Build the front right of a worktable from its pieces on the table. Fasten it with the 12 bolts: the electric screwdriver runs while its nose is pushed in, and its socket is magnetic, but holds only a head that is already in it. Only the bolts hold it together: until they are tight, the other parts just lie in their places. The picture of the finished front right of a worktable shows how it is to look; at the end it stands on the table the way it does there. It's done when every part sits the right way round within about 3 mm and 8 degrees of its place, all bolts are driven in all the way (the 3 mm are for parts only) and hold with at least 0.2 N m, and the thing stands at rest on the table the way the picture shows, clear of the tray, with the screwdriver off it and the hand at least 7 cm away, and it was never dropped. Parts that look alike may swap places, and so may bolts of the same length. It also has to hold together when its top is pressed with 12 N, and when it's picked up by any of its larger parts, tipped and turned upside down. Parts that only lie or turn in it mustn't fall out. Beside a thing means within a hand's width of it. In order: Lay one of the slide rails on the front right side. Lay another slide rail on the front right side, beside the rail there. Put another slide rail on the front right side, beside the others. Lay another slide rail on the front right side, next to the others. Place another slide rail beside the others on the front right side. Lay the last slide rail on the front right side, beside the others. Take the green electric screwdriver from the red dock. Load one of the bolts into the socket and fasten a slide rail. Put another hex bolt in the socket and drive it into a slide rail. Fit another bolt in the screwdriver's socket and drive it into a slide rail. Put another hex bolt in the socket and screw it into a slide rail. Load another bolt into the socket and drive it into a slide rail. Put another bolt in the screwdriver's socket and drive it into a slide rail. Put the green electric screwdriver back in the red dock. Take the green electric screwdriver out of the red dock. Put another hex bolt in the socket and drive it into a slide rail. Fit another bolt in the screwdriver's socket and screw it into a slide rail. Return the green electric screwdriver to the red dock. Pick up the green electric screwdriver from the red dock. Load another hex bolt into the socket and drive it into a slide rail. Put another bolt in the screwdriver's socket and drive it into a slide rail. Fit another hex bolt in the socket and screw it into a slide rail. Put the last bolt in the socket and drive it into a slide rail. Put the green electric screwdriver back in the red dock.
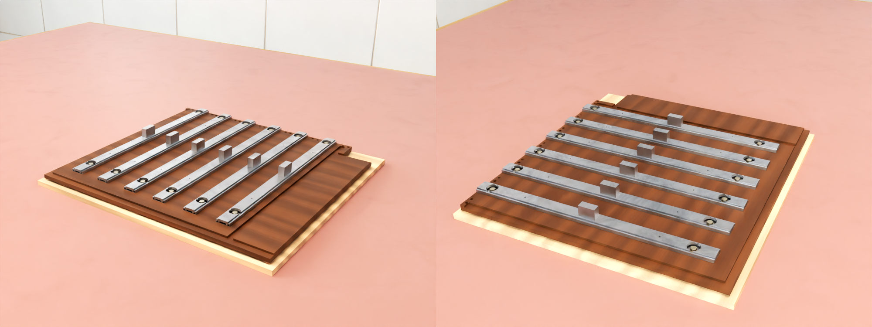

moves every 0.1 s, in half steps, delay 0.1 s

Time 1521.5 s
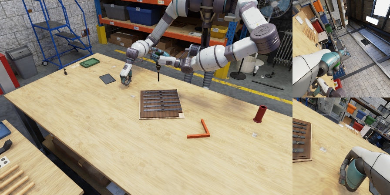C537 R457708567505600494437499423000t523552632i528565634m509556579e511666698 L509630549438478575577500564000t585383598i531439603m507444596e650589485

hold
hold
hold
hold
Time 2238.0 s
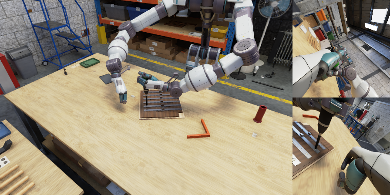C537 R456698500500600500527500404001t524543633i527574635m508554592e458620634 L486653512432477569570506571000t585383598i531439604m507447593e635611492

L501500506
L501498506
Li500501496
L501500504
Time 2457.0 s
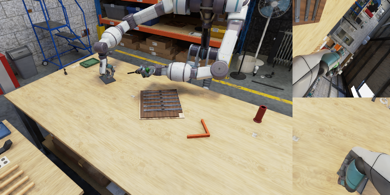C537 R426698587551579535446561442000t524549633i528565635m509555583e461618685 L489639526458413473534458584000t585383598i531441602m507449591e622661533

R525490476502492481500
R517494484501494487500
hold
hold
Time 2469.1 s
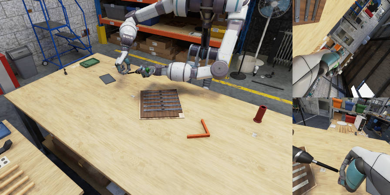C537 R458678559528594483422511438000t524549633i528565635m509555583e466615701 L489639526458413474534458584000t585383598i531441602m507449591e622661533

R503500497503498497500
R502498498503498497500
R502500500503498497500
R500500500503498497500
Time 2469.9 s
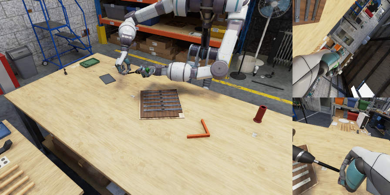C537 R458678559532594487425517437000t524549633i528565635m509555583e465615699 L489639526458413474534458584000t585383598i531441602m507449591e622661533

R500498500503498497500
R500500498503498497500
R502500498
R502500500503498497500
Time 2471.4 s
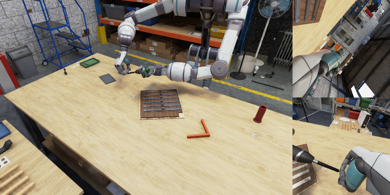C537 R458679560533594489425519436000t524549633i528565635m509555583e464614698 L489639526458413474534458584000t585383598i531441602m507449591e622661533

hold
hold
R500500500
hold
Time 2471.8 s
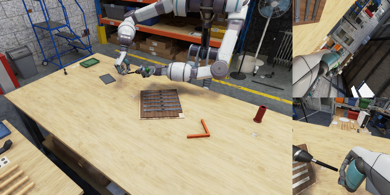C537 R457679560533594488425518436000t524549633i528565635m509555583e464613699 L489639526458413474534458584000t585383598i531441602m507449591e622661533

Rt501503498
hold
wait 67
R502498500497502503500
R503496497495502505500
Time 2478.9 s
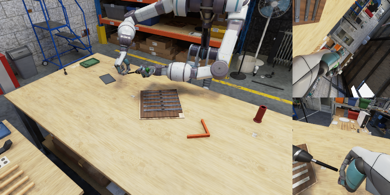C537 R457679560533594488425518436000t524549633i528565635m509555583e464613699 L489639526458413474534458584000t585383598i531441602m507449591e622661533

R505496497495504505500
R505496497495504503500
R504498499498500500500
R502500500502498500500
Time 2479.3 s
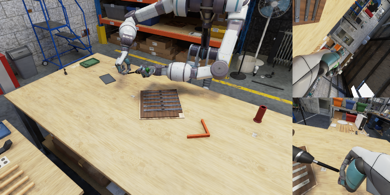C537 R458678559530594484423513438000t524549633i528565635m509555583e465614700 L489639526458413474534458584000t585383598i531441602m507449591e622661533

R500500498504498499500
R502500498503498497500
R500498498
R500498500502498498500
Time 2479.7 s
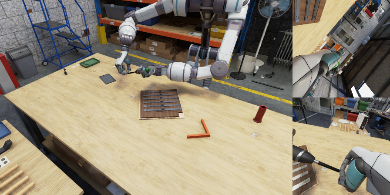C537 R458678559531594486424516437000t524549633i528565635m509555583e465614699 L489639526458413474534458584000t585383598i531441602m507449591e622661533

R500500500503498497500
R500500500503498497500
R502498498503498497500
hold
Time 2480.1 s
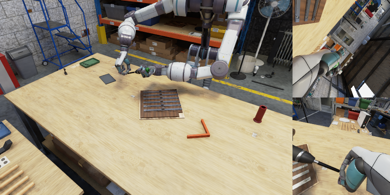C537 R458678559533594489425519436000t524549633i528565635m509555583e464615698 L489639526458413474534458584000t585383598i531441602m507449591e622661533

R502498500503498497500
R502502500
R502502498503498497500
R500498500
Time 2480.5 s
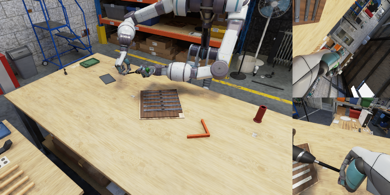C537 R459679559535593491427521436000t524549633i528565635m509555583e464615697 L489639526458413474534458584000t585383598i531441602m507449591e622661533

hold
R500500500
hold
R500498500
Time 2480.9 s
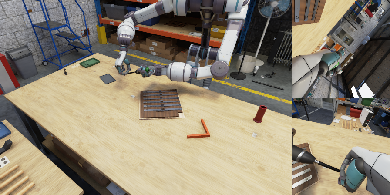C537 R459678559535593492427522435000t524549633i528565635m509555583e464615696 L489639526458413474534458584000t585383598i531441602m507449591e622661533

hold
R502502500
R502502500
R500496500
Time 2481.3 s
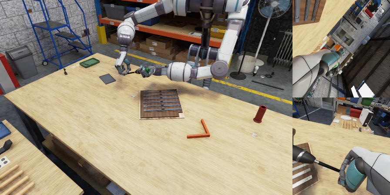C537 R459679559535593492427522435000t524549633i528565635m509555583e464615696 L489639526457413474534458584000t585383598i531441602m507449591e622661533

R500494498
R502498498
hold
hold
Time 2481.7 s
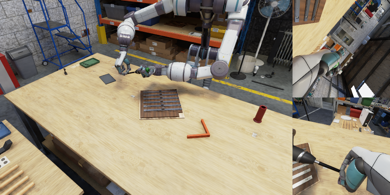C537 R459678558535593492427522435000t524549633i528565635m509555583e464615696 L489639526458413474534458584000t585383598i531441602m507449591e622661533

R498500502
hold
R495502505
R493504508
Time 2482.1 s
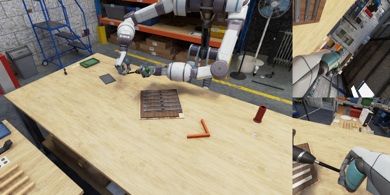C537 R459678559535593492427522435000t524549633i528565635m509555583e464615696 L489639526458413474534458584000t585383598i531441602m507449591e622661533

R492506508
R490504508t500502499i500498499
R493502506
R497500503
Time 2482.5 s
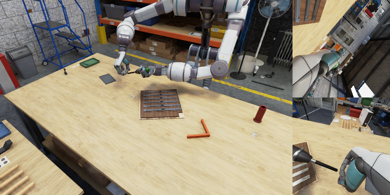C537 R457679560535593492427522435000t524549633i528564635m509555583e464614697 L489639526458413474534458584000t585383598i531441602m507449591e622661533

Rt500503499
R500500500
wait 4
Rm500500501
hold
hold
hold
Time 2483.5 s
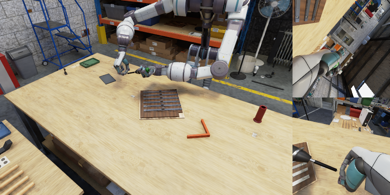C537 R456679560535593492427522435000t524550633i528564635m509555584e464613697 L489639526458413474534458584000t585383598i531441602m507449591e622661533

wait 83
R498502500t500502499 L500498498500500500500
R489506505500498500500t500499499i500502500m500500503 L501498494495502497500
R485510495498492502500t500495500i499507500m500499506 L501500485490506492500
R491510467497482507500t500493500i499509500m500501505 L501502477483510487500
R502512442498474509500m500500503 L503502469476512485500
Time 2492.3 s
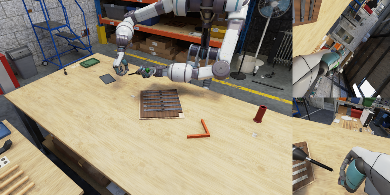C537 R454681560535594493430521432000t524547633i527568635m509554588e464614697 L489639525454414480535461585000t585383598i531441602m507449591e623660531

R506514427496470509500m500500503 L502502465473514481500
R507516423496466511500m500500502 L500502465473516479500
R508516425496466511500m500500502 L500502465471516480500
R508514425494466511500 L501502467471516480500e530442440
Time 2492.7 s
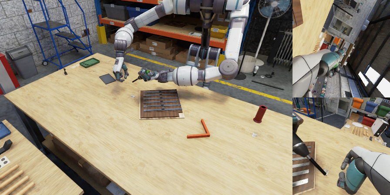C537 R455684544529596499446515417001t524543633i527573635m509555592e464625684 L488640519442419501540473588000t585383598i531441602m507449591e630652520

R508516425494466511500 L499504467471516480500
R507516423494466511500m500500501 L499502467471516480500
R505516421494466511500 L499502467471514480500
R503514421494466510500 L499500469471514478500
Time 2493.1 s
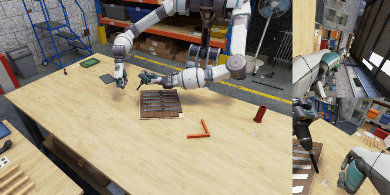C537 R456688528521598502469509405001t524543633i527573635m509555593e465634668 L487642513433430524547485587000t585383598i531441602m507449591e636641508

R504514423494466510500 L499500469471516478500
R504518425494466511500 L499500467471516480500
R502520426494468511500 L499498467469516480500e507426457
R500522428494468511500 L499498467469516478500
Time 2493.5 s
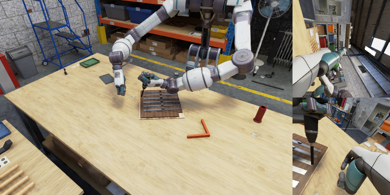C537 R456692511513599503493504400001t524543633i527573635m509555593e467639650 L487643508428447545555496584000t585383598i531441602m507449591e639629500

R503518430494466511500 L499498466471514478500
R505516431494466511500 L497504470473514479500
R504514434494468511500 L496508474476512483500
R500514445496474509500 L497516478479510486500
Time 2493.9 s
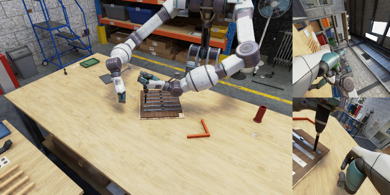C537 R457696496505600502518501402001t524543633i527573635m509555593e470640632 L486645502428468561563504577000t585383598i531441602m507449591e639614493

R499510459495480507500 L497528488
R501506475497488505500 L499528496495502495500
R502504491498494502500 L500516502
hold
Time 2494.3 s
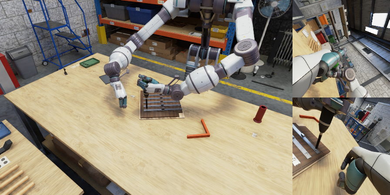C537 R457699488500600500531500405001t524543633i527573635m509555593e473640621 L486651500429475566566506575000t585383598i531441602m507449591e636611492

hold
L500500500498500498500
R500500500
L500498500498500498500
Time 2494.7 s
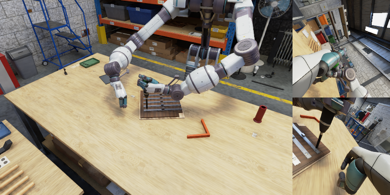C537 R457698488500600499532500405001t524543633i527573635m509555593e473640621 L486651500429476566566506575000t585383598i531441602m507449591e636611492

hold
hold
hold
L500500500498500498500
hold
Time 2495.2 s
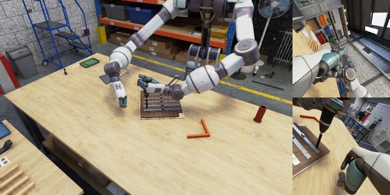C537 R457698488500600499531499405001t524543633i527573635m509555593e473640620 L486651500428476566566507575000t585383598i531441602m507449591e636611492

hold
hold
hold
hold
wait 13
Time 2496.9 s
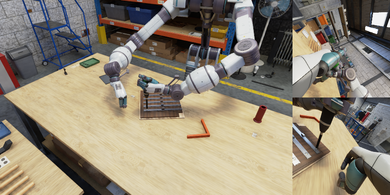C537 R457698488500600499531499405001t524543633i527573635m509555593e473640621 L486651500428477566566507575000t585383598i531441602m507449591e636611492

hold
hold
hold
hold
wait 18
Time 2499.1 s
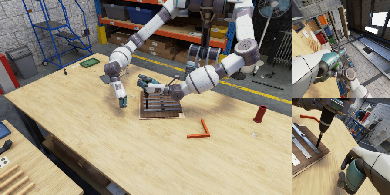C537 R457698488500600499531499405001t524543633i527573635m509555593e473640621 L486651500428477566566507575000t585383598i531441602m507449591e636611492

hold
hold
hold
hold
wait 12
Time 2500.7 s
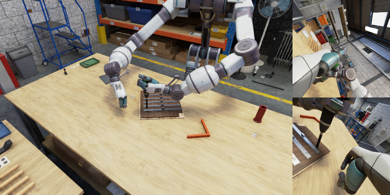C537 R457698488500600499531499405001t524543633i527573635m509555593e473640621 L486651500428477566566507575000t585383598i531441602m507449591e636611492

hold
hold
hold
hold
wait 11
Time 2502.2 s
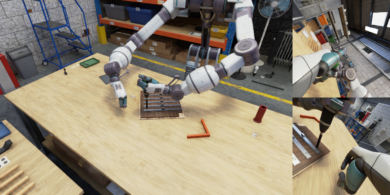C537 R457698488500600499531499405001t524543633i527573635m509555593e473640621 L486651500428477566566507575000t585383598i531441602m507449591e636611492

hold
hold
hold
hold
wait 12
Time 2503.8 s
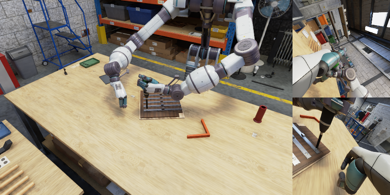C537 R457698488500600499531499405001t524543633i527573635m509555593e473640621 L486651500428477566566507575000t585383598i531441602m507449591e636611492

hold
hold
hold
hold
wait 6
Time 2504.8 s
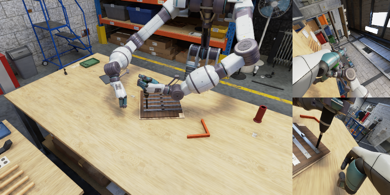C537 R457698488500600499531499405001t524543633i527573635m509555593e473640621 L486651500428477566566507575000t585383598i531441602m507449591e636611492

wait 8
L500502502
L501504504
L498504502
L498502502
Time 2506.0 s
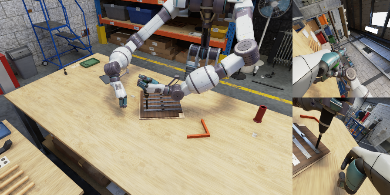C537 R457698488500600499531500405001t524543633i527573635m509555593e473640621 L486652500428477566566507575000t585383598i531441602m507449591e636611492

L500502502498502498500
L503504503498504498500e491490498
L502502502498504500500
L500500502500504500500
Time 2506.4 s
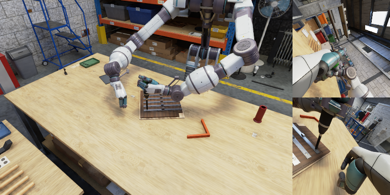C537 R456698488500600499531499405001t524543633i527573635m509555593e473640621 L486653500430477567568507573000t585383598i531441602m507449591e635611492

L500502502500506498500
L502500502498506498500
L502500500498504498500
L502500502498504498500
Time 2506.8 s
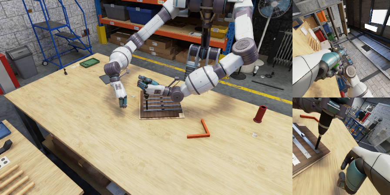C537 R456698488500600499531499405001t524543633i527573635m509555593e473640620 L487653501432477570570507571000t585383598i531441602m507449591e634610492

L502500502498506500500
L502500502500506500500
L501502504500504498500
L500500502498504498500
